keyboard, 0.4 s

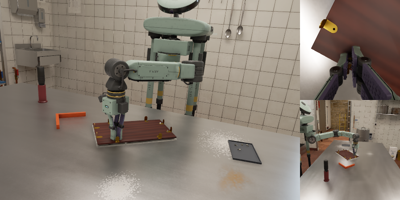R -101 370 750, 1 100 0, 62 -1 78, 6. Base. Camera 403, 2 29 96, 100 -8 0

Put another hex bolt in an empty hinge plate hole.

> z15
